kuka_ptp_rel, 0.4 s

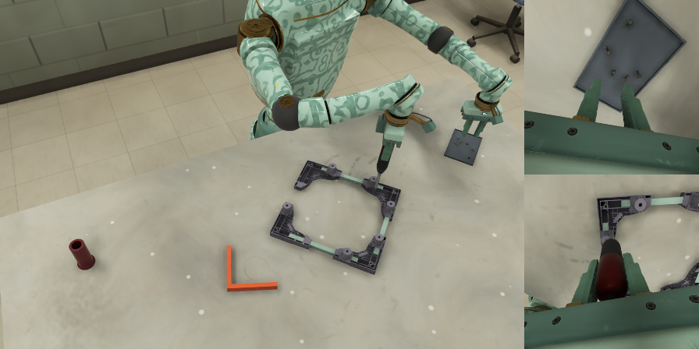R joints 96 27 -73 86 131 -132 -111, 562 -140 184, -1 -1 -100, 60 -80 0, 32. L joints 72 32 -53 69 101 -121 -159, 615 276 46, 0 -1 -100, -74 -68 0, 28. Torso joints 236. Base. Camera 1024 -966 1086, -51 42 -75, 63 78 0

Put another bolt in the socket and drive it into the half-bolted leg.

R: PTP_REL {A1 -0.77, A2 0.04, A3 0.20, A4 0.08, A5 -0.88, A6 0.36, A7 -0.38}
R: GRIP(0.0)
L: PTP_REL {A1 -1.30, A2 -0.74, A3 0.54, A4 -1.47, A5 -2.25, A6 1.80, A7 -7.61}
L: GRIP(8.4)
